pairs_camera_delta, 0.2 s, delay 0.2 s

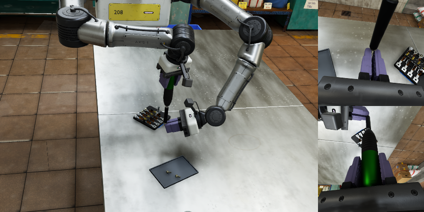R 33 -84 1111, -21 64 73, -85 25 -47, 31. L 36 76 1220, -97 24 10, -6 -59 81, 4. Base. Camera 867, 9 -81 -58

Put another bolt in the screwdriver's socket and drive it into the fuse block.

R: position x=+1 y=+0 z=+3 rotation rx=-0.2 ry=-0.2 rz=+0.3 grip=-31 | L: position x=+0 y=-1 z=-1 rotation rx=+0.0 ry=-0.2 rz=+0.3 grip=-4 | base forward=+0 left=+0 turn_left=+0.0
